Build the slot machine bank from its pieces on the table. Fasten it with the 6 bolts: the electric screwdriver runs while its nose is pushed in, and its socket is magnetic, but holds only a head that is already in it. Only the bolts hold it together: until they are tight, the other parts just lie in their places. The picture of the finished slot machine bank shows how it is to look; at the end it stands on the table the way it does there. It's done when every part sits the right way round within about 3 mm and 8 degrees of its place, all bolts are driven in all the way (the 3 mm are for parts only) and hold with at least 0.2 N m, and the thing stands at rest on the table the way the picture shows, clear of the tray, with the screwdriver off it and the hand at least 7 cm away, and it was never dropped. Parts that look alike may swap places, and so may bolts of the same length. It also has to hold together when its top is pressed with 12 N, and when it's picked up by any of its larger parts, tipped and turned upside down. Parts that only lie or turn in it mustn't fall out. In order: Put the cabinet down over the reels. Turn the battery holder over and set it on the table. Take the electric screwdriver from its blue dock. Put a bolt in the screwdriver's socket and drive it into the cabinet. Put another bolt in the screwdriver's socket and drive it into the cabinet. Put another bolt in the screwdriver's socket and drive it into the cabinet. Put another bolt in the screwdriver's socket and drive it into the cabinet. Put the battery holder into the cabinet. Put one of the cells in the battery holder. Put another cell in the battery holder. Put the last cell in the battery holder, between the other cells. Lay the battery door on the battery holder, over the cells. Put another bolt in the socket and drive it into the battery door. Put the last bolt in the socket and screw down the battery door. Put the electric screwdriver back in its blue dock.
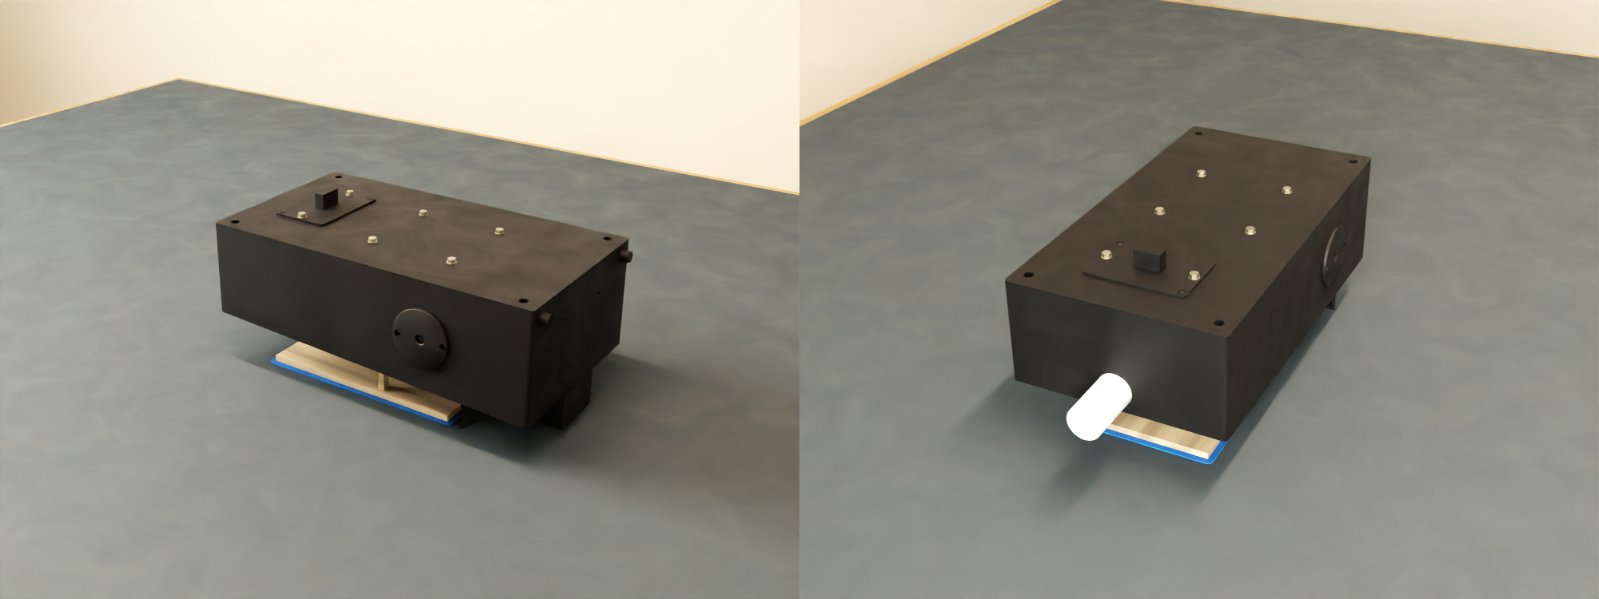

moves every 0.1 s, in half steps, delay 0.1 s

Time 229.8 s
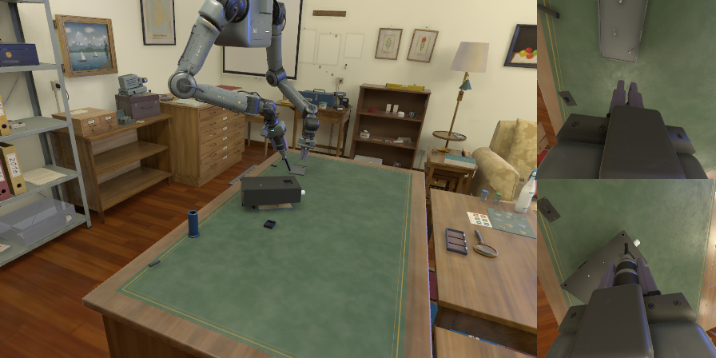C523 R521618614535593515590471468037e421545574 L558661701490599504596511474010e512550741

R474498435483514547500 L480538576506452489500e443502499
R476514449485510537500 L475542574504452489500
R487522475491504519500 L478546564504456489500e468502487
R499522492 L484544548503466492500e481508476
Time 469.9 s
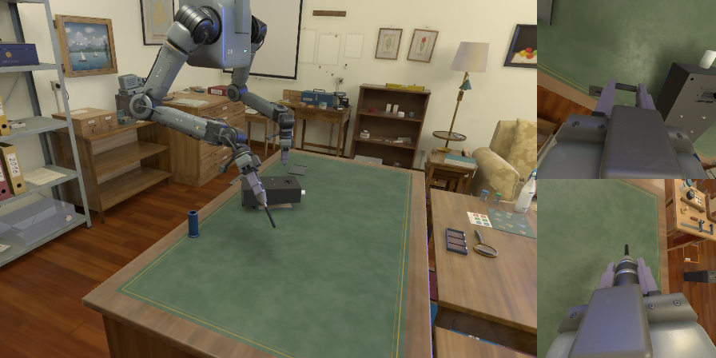C523 R500619499547571447479450416037e391564558 L528649655503600498510498401038e462570710

L507488405501496502500
L509488405501496502500
L508488403501496502500
L508488403501496502500
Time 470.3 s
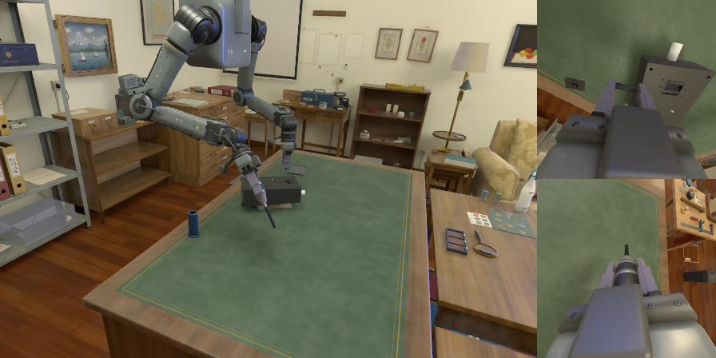C523 R500619499547571447479450416037e391564558 L530647634502600499513498401038e472575701

L507492405499496503500
L508510418
L506526439500498500500
L504530468
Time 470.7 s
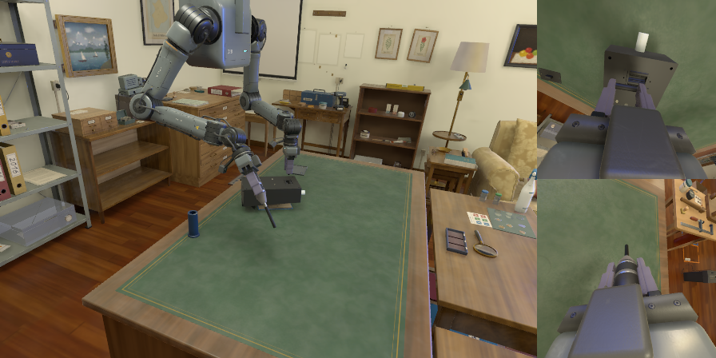C523 R500619498547571447479450416037e391564558 L531646614500600499516499401038e482577688

L501526491
L499518503
L501510502
L502504499
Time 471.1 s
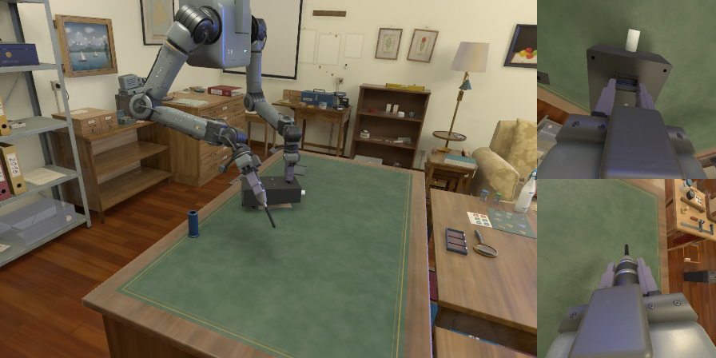C523 R500619499547571447479450416037e391564558 L531652610501600499516499401038e486577685

L499502498
hold
hold
hold
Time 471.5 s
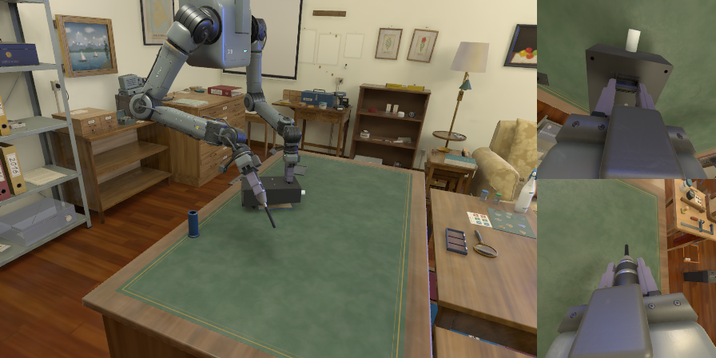C523 R500619499547571447479450416037e391564558 L531653610501600499516499401038e487577685

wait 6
L501502497496500500500
L501502497493500499500e501500506
L500502500493498499500
L502502499493498499500
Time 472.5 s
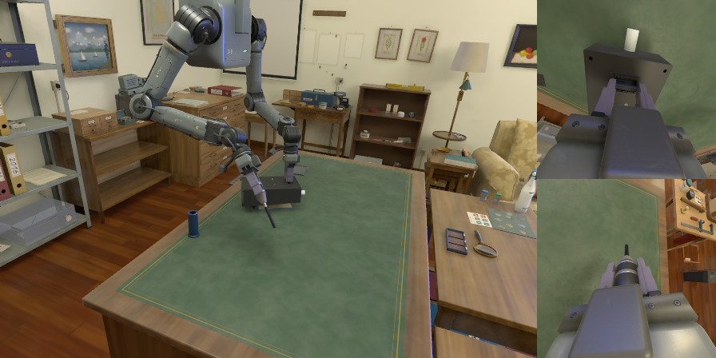C523 R500619499547571447479450416037e391564558 L531653609501600496517496401038e486577686

L498502496493500499500
L498504496493502499500
L502506499
L503508501
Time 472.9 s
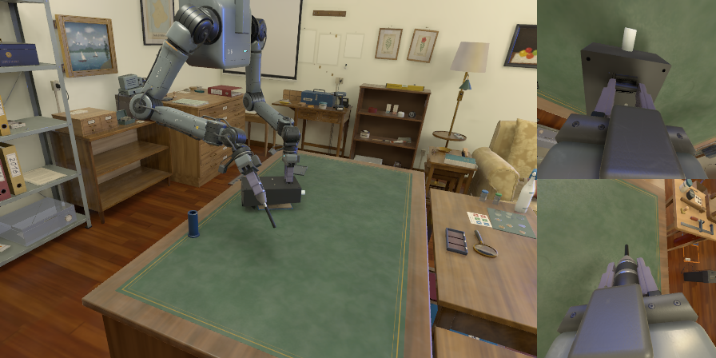C523 R500619499547571447479450416037e391564558 L531654609502600491516491402038e485577688

L501504502
L499502503
L499502503
L499502503503500501500
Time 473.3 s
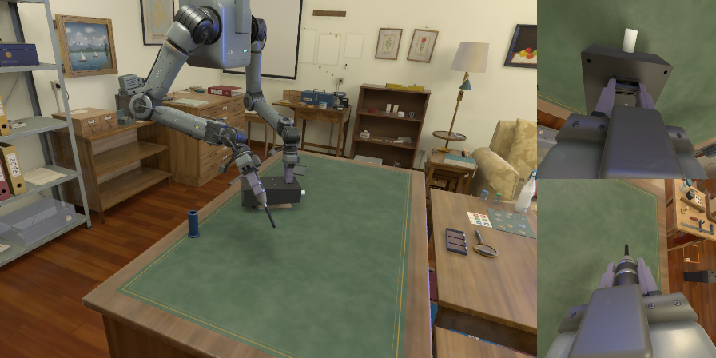C523 R500619499547571447479450416037e391564558 L531655609502600491516491402038e485577688

hold
L502500499503500501500
hold
L500502500502500499500
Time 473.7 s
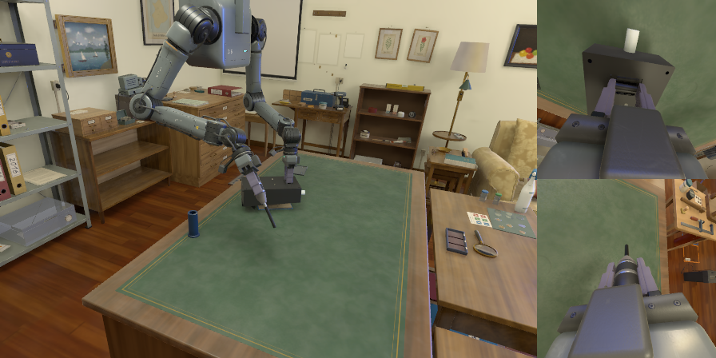C523 R500619499547571447479450416037e391564558 L531655610501600493516493402038e486577688

L499502498503500501500
L500502500503500501500
hold
L500502500502500499500
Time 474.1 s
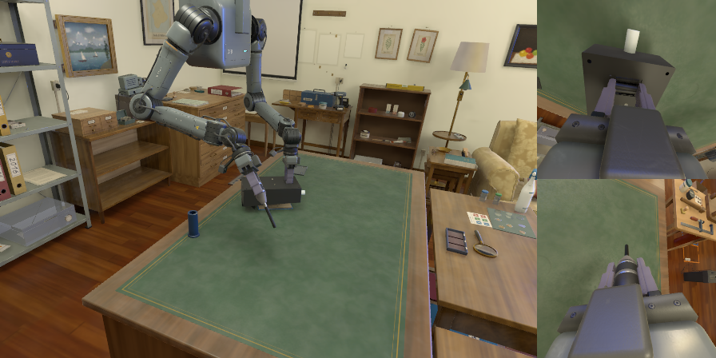C523 R500619499547571447479450416037e391564558 L531655610501600494516494402038e486577687

L499502498503500501500
L499502498503500501500
L499500498503500501500
L502500499
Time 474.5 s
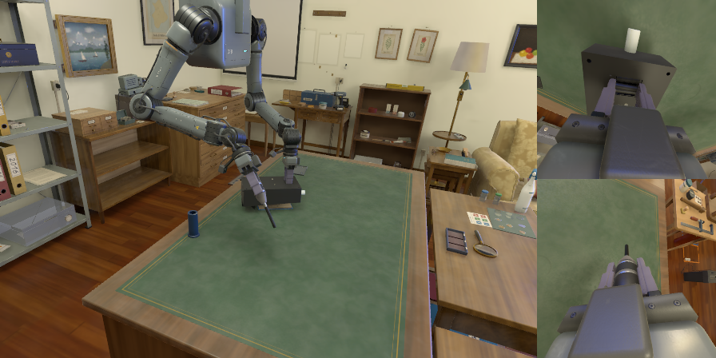C523 R500619499547571447479450416037e391564558 L531656610501600496516496401038e487577686

L502502499502500499500
hold
L500502500503500501500
L500502500503500501500
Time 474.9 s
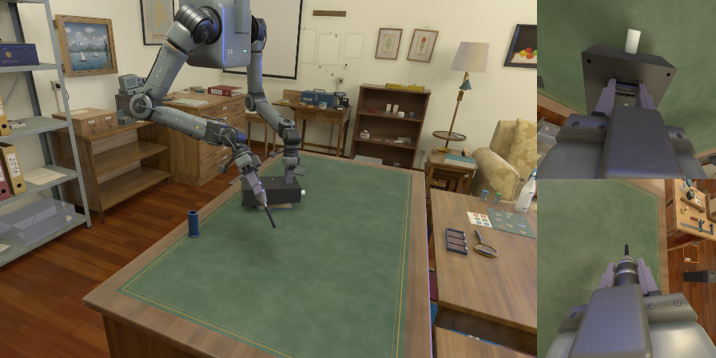C523 R500619499547571447479450416037e391564558 L531656610501600498516497401038e488577686

hold
L500502500502500499500
hold
hold
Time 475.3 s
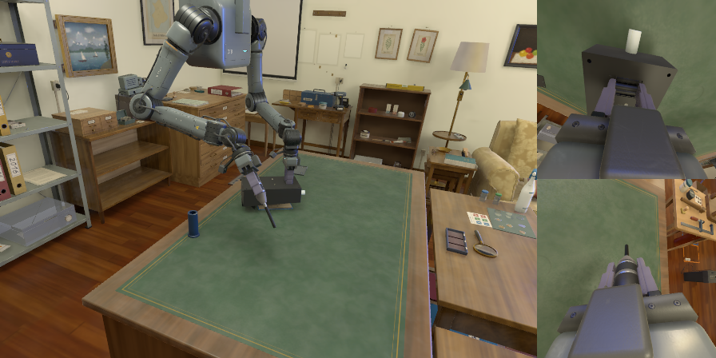C523 R500619499547571447479450416037e391564558 L531656610500600500517500401038e489577685

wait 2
L500502500500500500514
L500502500500500500509
hold
L500502500
hold
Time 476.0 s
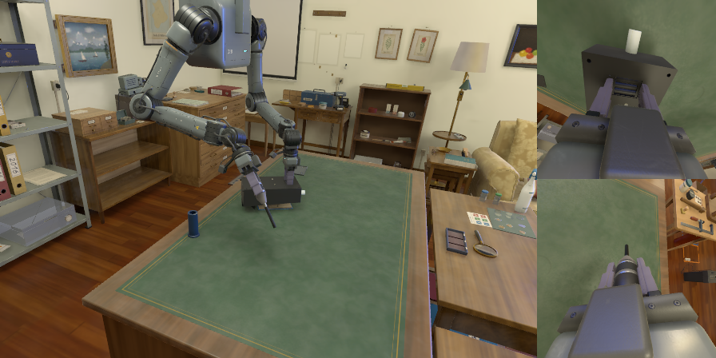C523 R500619499547571447479450416037e391564558 L531656610500600500517500401051e489577685

hold
hold
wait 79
L501494497
L501476497
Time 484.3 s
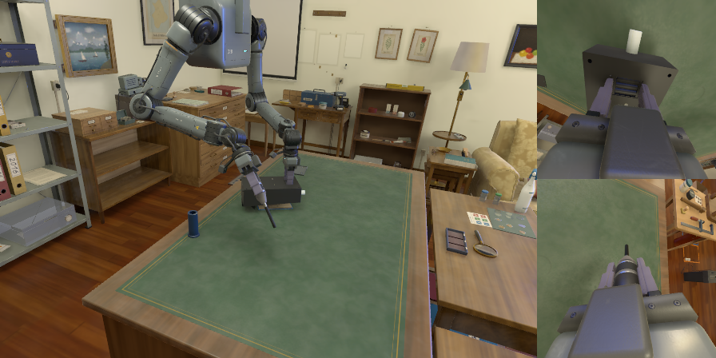C523 R500619499547571447479450416037e391564558 L531656610500600500517500401047e489577685

L497462503498504501477
L491462519496516502500
L484472539497530503500
L478486560495546504500
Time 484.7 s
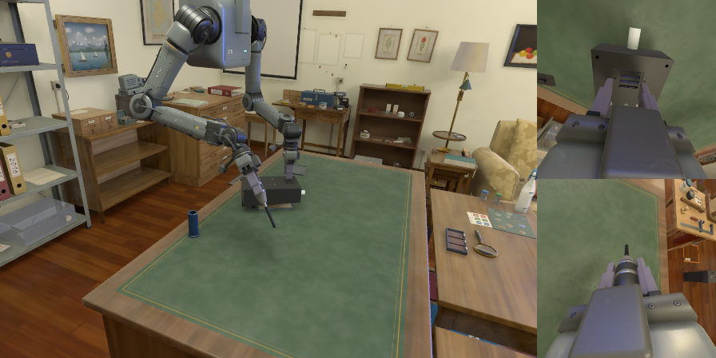C523 R500619498547571447479450416037e391564558 L530649612499600498508498400047e484577686

L472498571493556505500
L469506574494558502500
L466512573494558502500
L464516574494558501500e482488554
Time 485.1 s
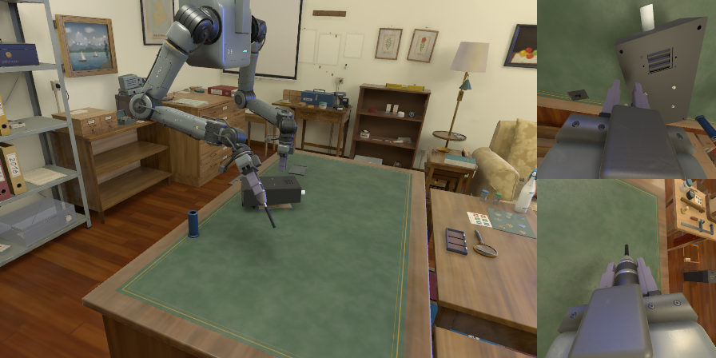C523 R500619499547571447479450416037e391564558 L524648628495600495466493406024e473576695

L463520575496558500500
L462524578497558499500
L456530575497556497500
L452534575498554496500
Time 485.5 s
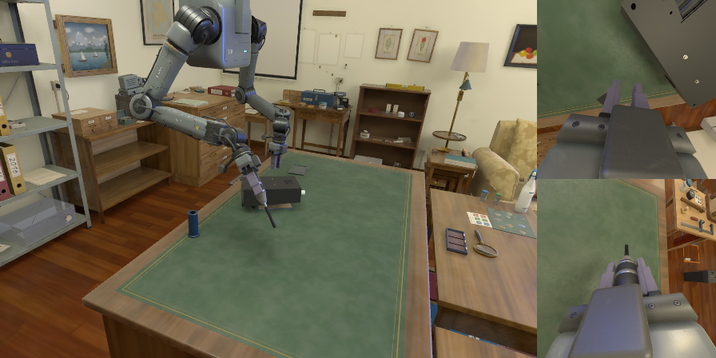C523 R500619499547571447479450416037e391564558 L515653646494600494428491431024e472572711

L453536573500552496500
L453542568499550494500
L451546569501548493500
L451546569504548494500
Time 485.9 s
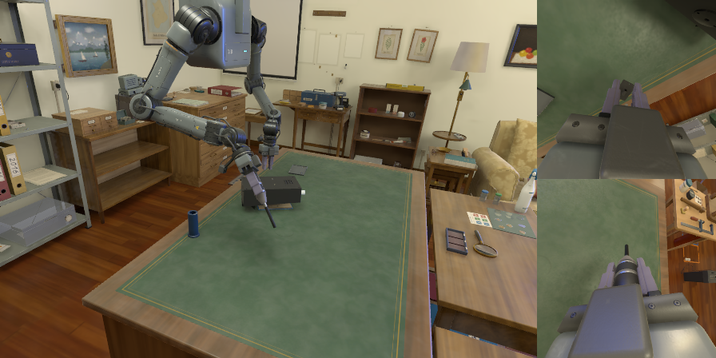C523 R500619499547571447479450416037e391564558 L505662662496600496407495465024e483561733

L456550560504544494500
L468556547502532495500
L479554531501522497500
L490540513
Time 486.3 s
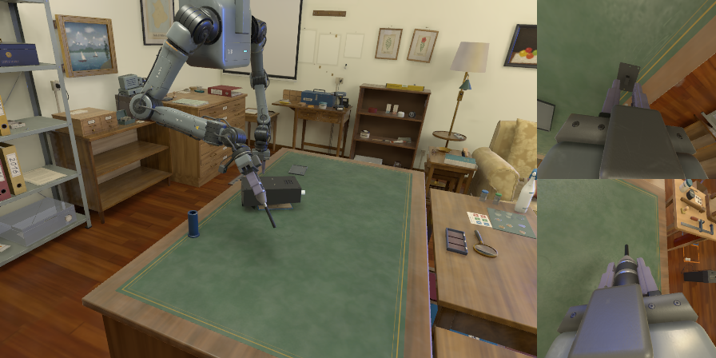C523 R500619499547571447479450416037e391564558 L496674675499600500400499493024e489556739

L498526501
L502516499
L502510499
hold
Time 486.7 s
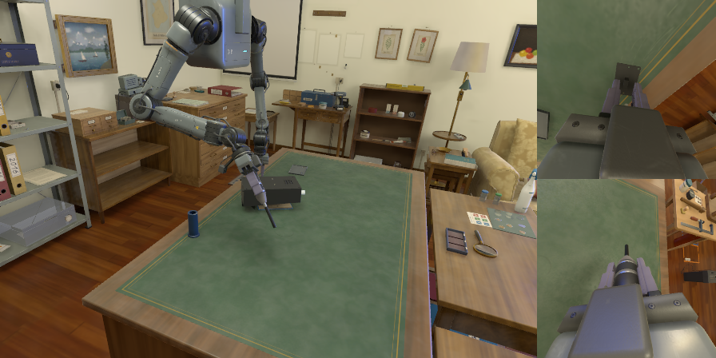C523 R500619499547571447479450416037e391564558 L496679676499600499400499495024e490558737

L499502498
hold
hold
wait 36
L500506500
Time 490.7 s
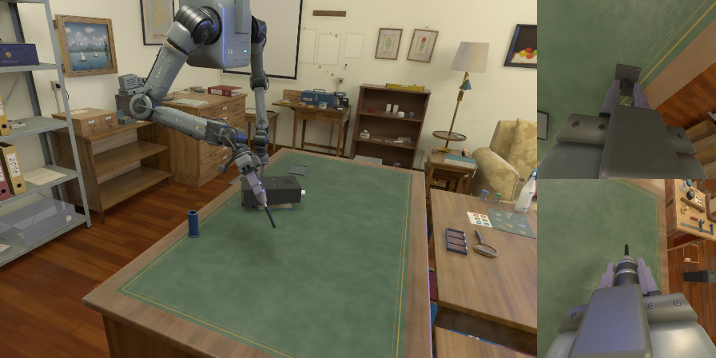C523 R500619499547571447479450416037e391564558 L496680676499600499400499495024e489559736

L501518502500502500500
L501524502
L501520502
L500512500
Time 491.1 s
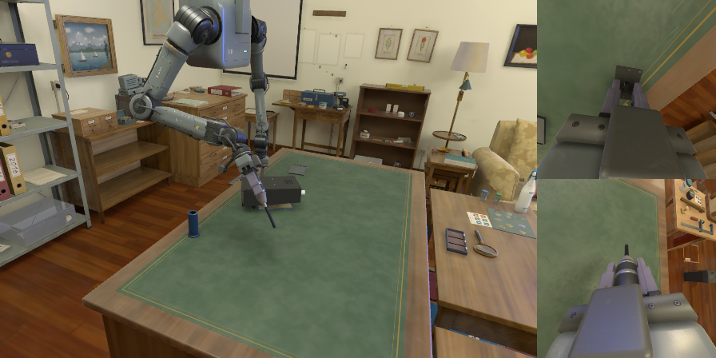C523 R500619499547571447479450416037e391564558 L496684676499600499400499496024e489560734

L502508499
L502506499
L500502500
hold
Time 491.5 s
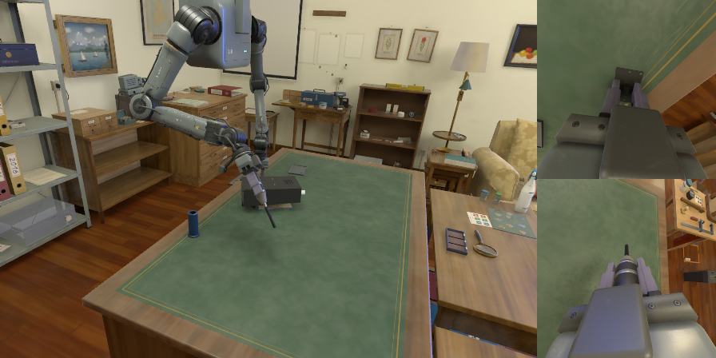C523 R500619499547571447479450416037e391564558 L496685676499600499400499496024e489561733

L500500500500500500476
hold
hold
hold
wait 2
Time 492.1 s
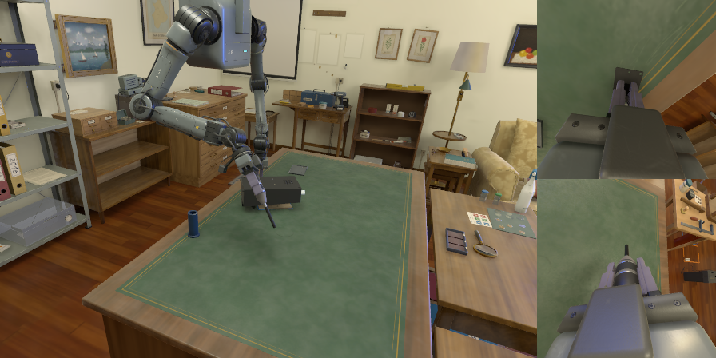C523 R500619499547571447479450416037e391564558 L496685676499600499400499496008e489561733

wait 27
L500498500
L500480500
L502460499
L508448483
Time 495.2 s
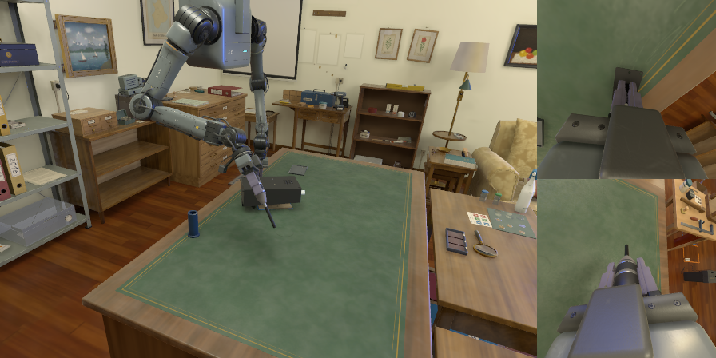C523 R500619498547571447479450416037e391564558 L496683676499600499400499496007e489560734

L515442465500502500500
L526442443
L533444429500502500500
L534442422500504500500
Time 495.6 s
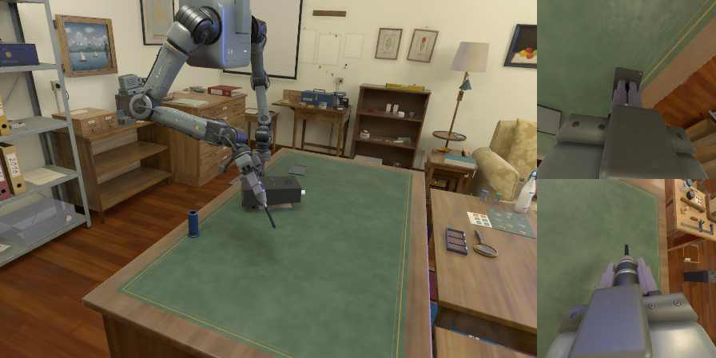C523 R500619499547571447479450416037e391564558 L499671669500600499400500497007e490558737

L534442422
L536444421
L538446421
L541450419
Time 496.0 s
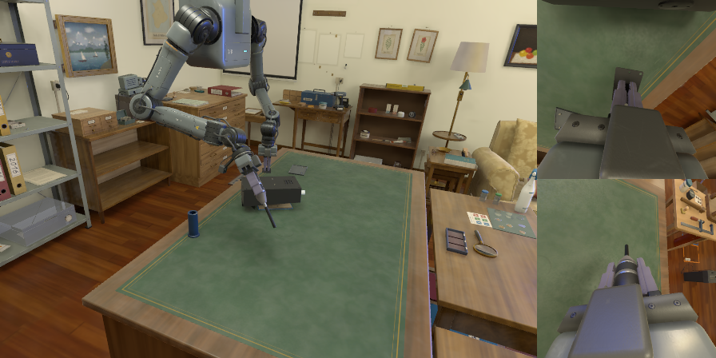C523 R500619499547571447479450416037e391564558 L507658652500600499400500499007e488564728

L545456417501498502500
L547464417503494501500
L547472417502492499500
L553480416499490498500
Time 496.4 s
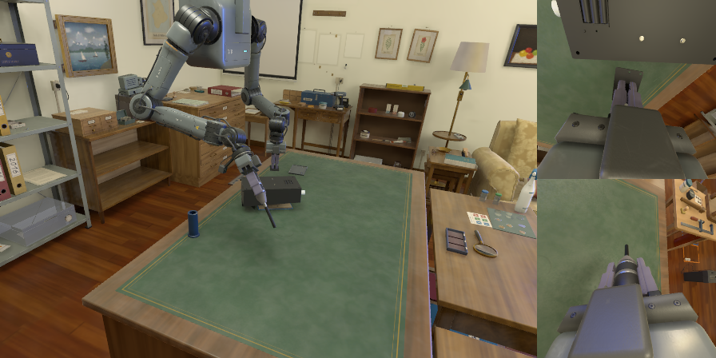C523 R500619499547571447479450416037e391564558 L517648633499600500400499497007e481574706

L556488417499486498500
L552506423500486500500
L544524435500488500500
L530532463499492498500
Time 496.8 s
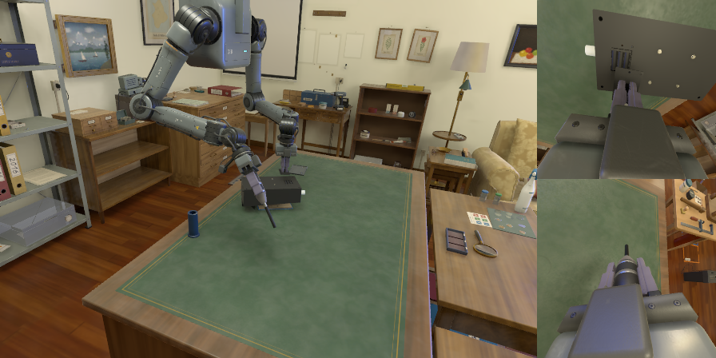C523 R500619498547571447479450416037e391564558 L528646615499600500401499487007e487577687

L512530488499496498500
L501522502
L498512501
L499506498
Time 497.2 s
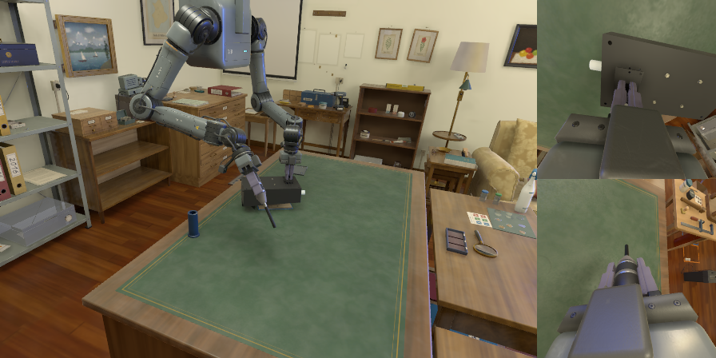C523 R500619499547571447479450416037e391564558 L532652610500600500401500483007e496576685

L500504500
hold
hold
hold
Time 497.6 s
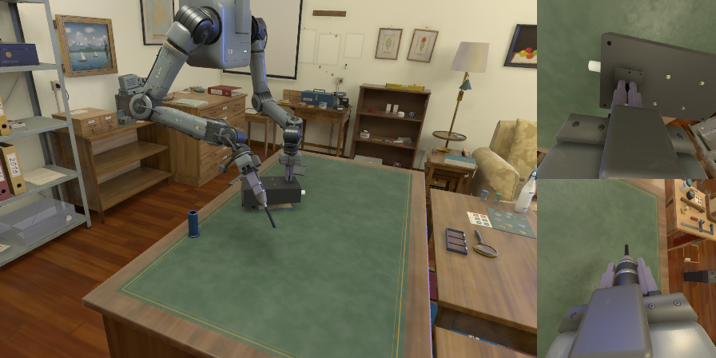C523 R500619499547571447479450416037e391564558 L532653610500600500401500483007e497576685

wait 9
L499502498
L501506497
L502508499
L502506499
L501506497
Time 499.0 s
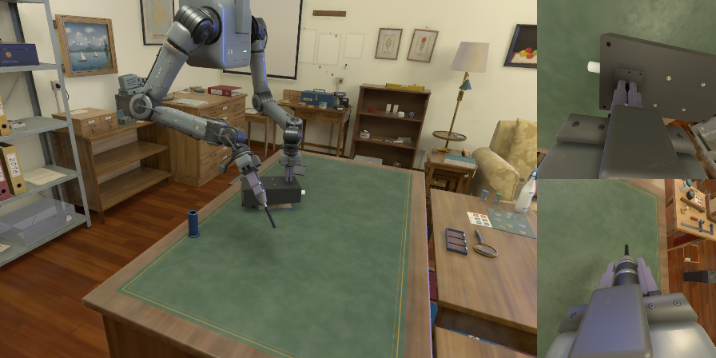C523 R500619499547571447479450416037e391564558 L532654610500600500401500483007e497576685

hold
L500504500
hold
L500504500
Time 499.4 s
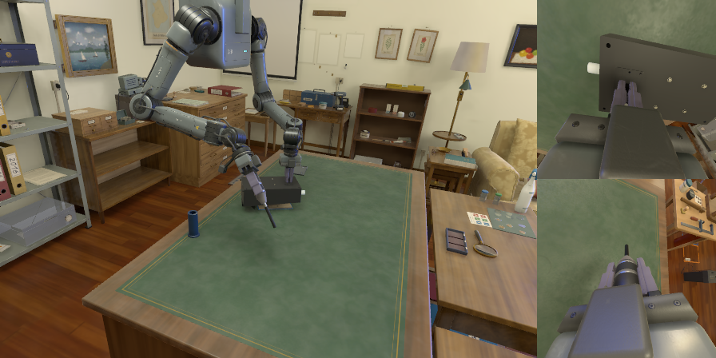C523 R500619499547571447479450416037e391564558 L532655610500600500401500483007e498576685

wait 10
L500504500500500500515
hold
hold
hold
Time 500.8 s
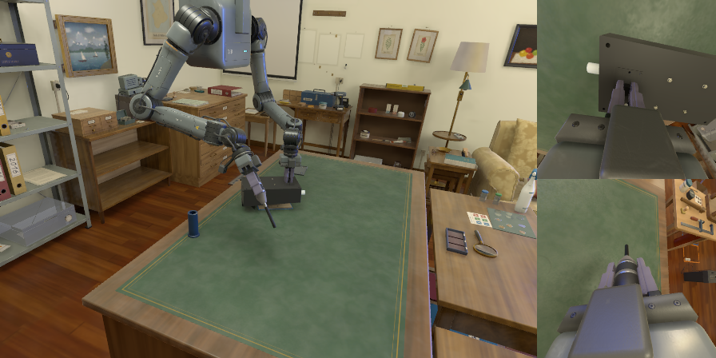C523 R500619499547571447479450416037e391564558 L532656610500600500401500483018e498576685

hold
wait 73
R500494500 L502496499
R500482500e500482500 L502484499e503480501
R500466500e500464500 L500468500e505462502
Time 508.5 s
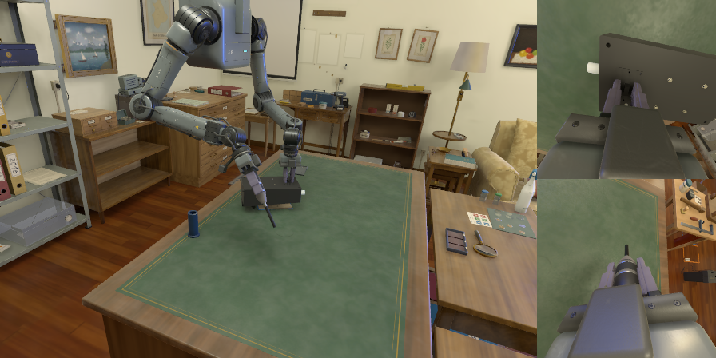C523 R500619499547571447479450416037e391564558 L532655610500600500401500483022e498576685

R500456500e502454499 L500458500e503452501
R500458500e500456500 L500458500e500456500
R499464498e500464500 L499466498e500464500
R500480500 L502482499
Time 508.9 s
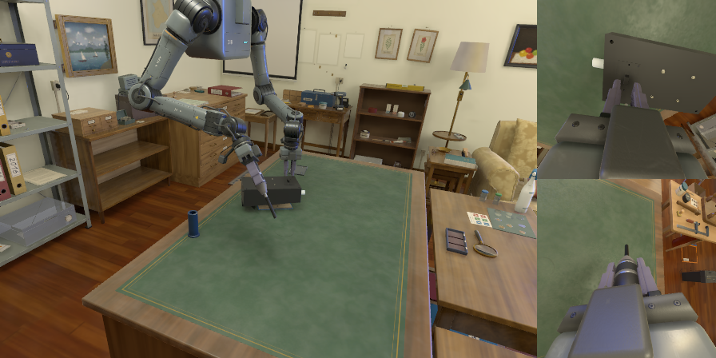C523 R500610499547571447479450416037e391555558 L532646610500600500401500483022e498567685

R500494500
hold
hold
L499500498
hold
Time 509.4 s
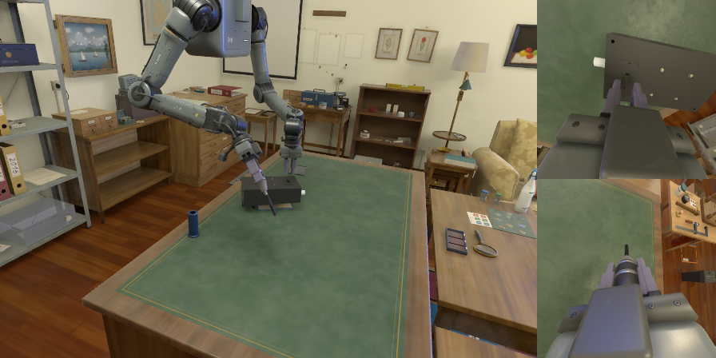C523 R500608499547571447479450416037e391554558 L532645610500600500401500483022e498565685

B500502500
B500512500
B500527501
B500541501
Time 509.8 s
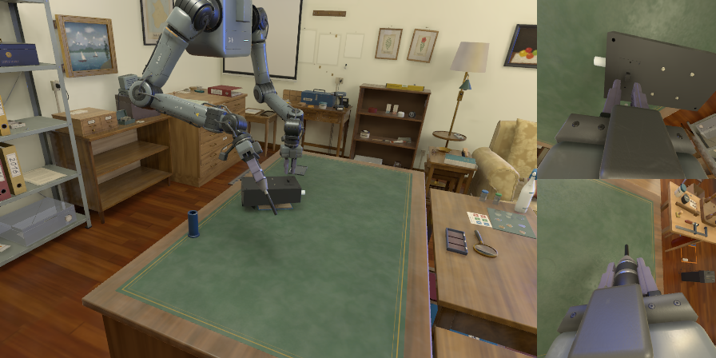C523 R501608501547571447479450416037e392553559 L533645612500600499401500483022e499565687

B499549501
B499548501
B500539501
B500525501
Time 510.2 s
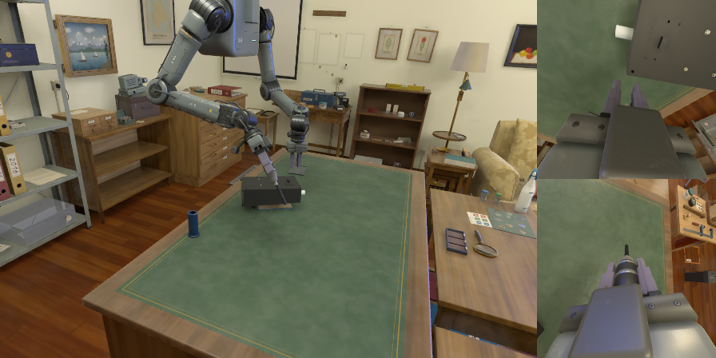C523 R510609522547571447479451416037e400553577 L541645633500600500401500483022e507565705

hold
hold
hold
hold
